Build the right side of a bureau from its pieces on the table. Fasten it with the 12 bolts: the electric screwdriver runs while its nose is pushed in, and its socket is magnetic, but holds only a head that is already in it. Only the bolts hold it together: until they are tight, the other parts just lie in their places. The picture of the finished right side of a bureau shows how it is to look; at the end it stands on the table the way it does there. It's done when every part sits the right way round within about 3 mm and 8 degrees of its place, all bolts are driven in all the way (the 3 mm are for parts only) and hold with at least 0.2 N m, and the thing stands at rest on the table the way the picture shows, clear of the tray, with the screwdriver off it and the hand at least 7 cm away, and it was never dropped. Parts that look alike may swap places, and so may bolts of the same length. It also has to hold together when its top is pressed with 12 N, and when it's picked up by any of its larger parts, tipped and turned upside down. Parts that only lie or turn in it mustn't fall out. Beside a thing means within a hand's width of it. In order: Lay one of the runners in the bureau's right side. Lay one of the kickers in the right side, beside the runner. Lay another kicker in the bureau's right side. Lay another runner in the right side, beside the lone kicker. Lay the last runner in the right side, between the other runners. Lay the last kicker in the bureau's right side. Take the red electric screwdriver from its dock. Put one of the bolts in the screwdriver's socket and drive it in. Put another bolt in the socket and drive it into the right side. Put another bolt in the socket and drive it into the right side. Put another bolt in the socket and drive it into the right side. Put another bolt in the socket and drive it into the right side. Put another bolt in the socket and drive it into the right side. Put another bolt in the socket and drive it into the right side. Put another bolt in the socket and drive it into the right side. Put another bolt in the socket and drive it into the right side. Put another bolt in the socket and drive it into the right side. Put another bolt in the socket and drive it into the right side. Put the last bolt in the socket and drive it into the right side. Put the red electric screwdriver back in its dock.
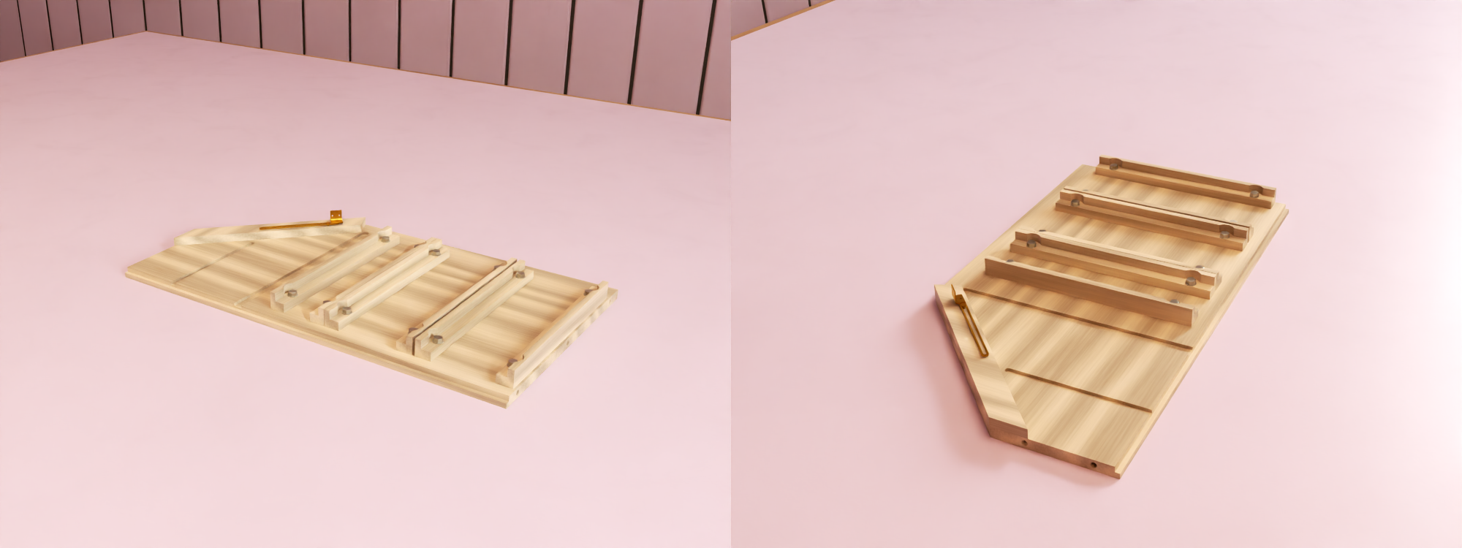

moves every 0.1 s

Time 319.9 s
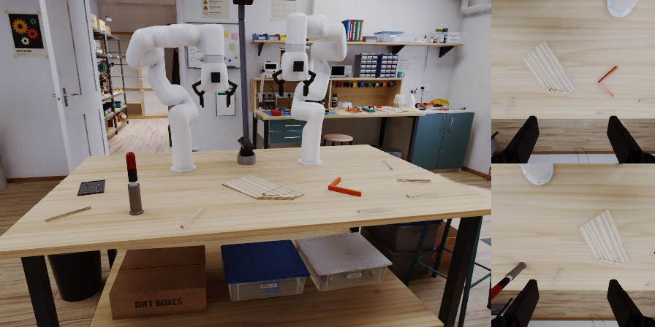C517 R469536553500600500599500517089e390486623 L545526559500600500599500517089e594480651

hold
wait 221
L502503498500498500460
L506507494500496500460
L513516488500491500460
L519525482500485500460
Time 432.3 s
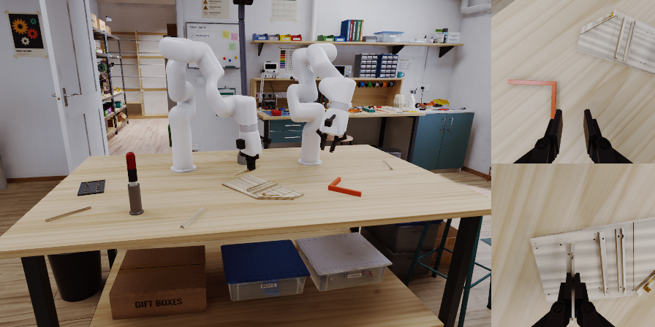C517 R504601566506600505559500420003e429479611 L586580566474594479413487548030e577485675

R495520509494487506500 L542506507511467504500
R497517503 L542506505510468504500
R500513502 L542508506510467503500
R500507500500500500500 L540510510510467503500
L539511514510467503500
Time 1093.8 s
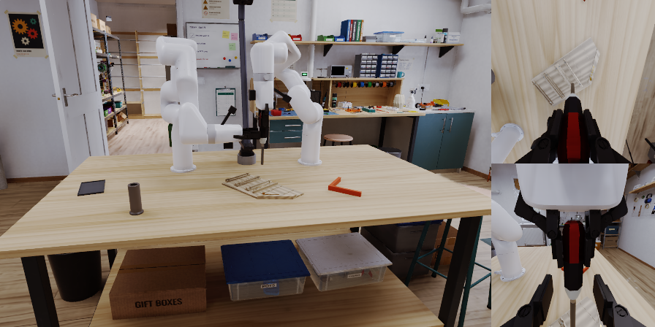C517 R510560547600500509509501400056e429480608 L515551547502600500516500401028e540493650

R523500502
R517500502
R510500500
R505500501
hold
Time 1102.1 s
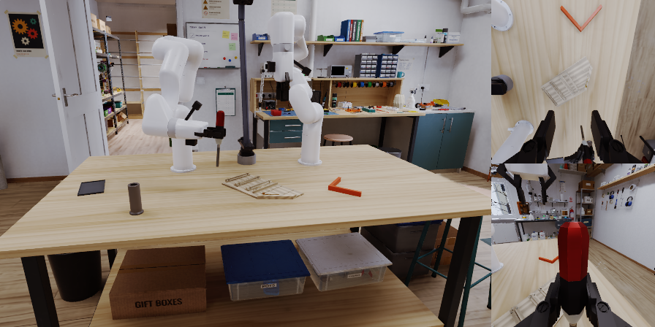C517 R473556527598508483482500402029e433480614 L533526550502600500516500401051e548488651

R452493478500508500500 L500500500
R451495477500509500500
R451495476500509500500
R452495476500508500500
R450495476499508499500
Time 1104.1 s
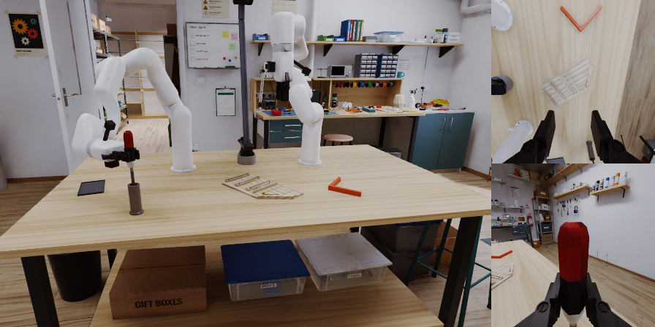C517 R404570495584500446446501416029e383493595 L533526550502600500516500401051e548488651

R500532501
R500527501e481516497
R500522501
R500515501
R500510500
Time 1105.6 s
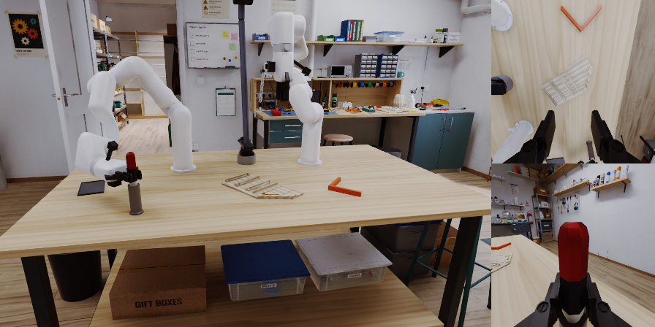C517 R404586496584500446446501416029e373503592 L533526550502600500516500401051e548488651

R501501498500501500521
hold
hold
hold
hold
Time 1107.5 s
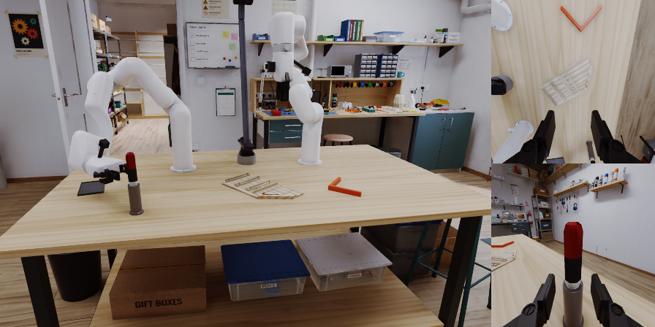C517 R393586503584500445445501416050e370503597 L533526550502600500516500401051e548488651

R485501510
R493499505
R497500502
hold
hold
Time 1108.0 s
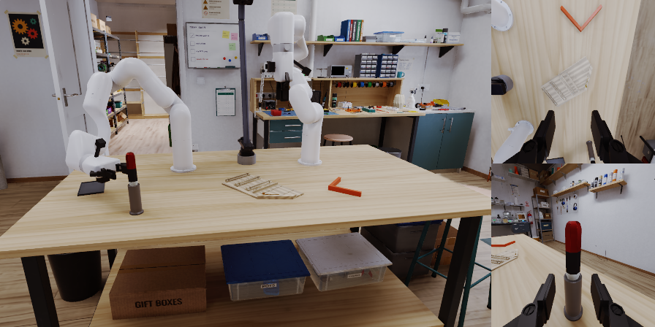C517 R390586506584500445445501416050e369504599 L532526550502600500516500401051e548488651

hold
hold
R500500500
hold
hold
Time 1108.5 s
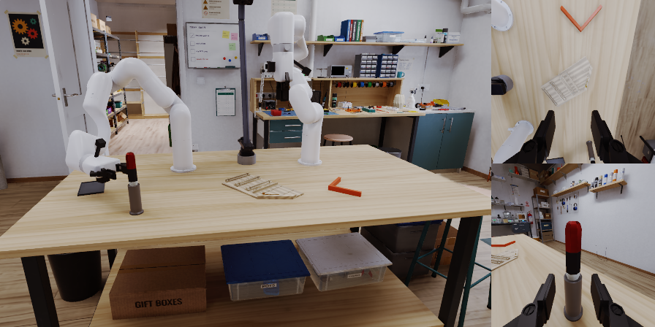C517 R390586505584500445445501416050e369504599 L533526550502600500516500401051e548488651

done
